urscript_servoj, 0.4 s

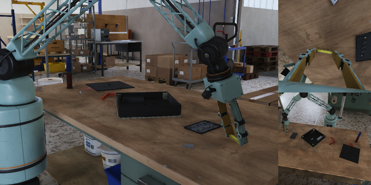R joints 59 50 87 23 29 128, 591 -806 35, 31 -15 -94, 43 90 0, 76. Torso joints 5. Base. Camera -322 -1336 419, 62 75 -22, 77 -64 0
servoj([1.0284, 0.8652, 1.5099, 0.4010, 0.5014, 2.2280])
rq_move(145)
set_torso([0.005])
set_base([0.000, 0.000, 0.0000])

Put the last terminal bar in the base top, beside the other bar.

servoj([1.0909, 0.8542, 1.6071, 0.9365, 0.4589, 1.5585])
rq_move(158)
set_base([0.000, 0.000, 0.0001])
